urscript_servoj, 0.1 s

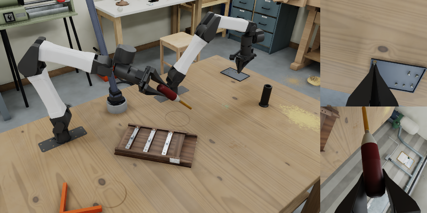R joints 57 -11 120 0 107 49, 316 62 236, 74 60 -31, -30 70 65, 35. L joints -75 36 68 73 86 16, 189 676 69, 9 2 -100, -100 0 -9, 2. Camera 1027 -464 782, -67 47 -58, 59 81 -2
servoj([0.9965, -0.1996, 2.0922, 0.0069, 1.8715, 0.8518]) # right
rq_move(136) # right
servoj([-1.3028, 0.6350, 1.1926, 1.2700, 1.4931, 0.2729]) # left
rq_move(248) # left

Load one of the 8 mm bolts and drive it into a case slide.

servoj([0.9965, -0.1985, 2.0922, 0.0050, 1.8720, 0.8518]) # right
rq_move(153) # right
servoj([-1.2270, 0.5308, 1.3212, 1.2255, 1.4554, 0.3621]) # left
rq_move(255) # left
